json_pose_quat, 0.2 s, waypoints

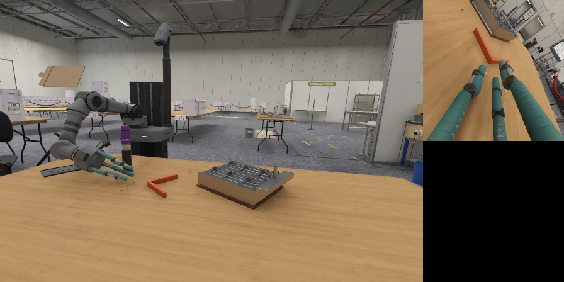R 626 292 805, 1 96 -27, 1 27 96, 34. Base. Camera 1300 749 1086, -96 -18 -19, -19 98 2
{"arm": {"position": [0.626, 0.292, 0.805], "rotation": [0.002, 0.005, 0.795, 0.606], "gripper": 0.034}, "base": [0.000, 0.000, 0.000]}

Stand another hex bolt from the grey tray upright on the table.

{"arm": {"position": [0.627, 0.286, 0.812], "rotation": [-0.007, 0.018, 0.801, 0.598]}}
